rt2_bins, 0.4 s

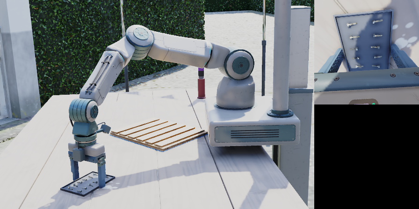R 554 394 13, 1 1 -100, -87 49 -1, 96. Base. Camera 240 1649 574, 7 -97 -25, -100 -6 -4

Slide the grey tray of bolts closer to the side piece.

0 87 107 128 127 128 119 56 128 128 128
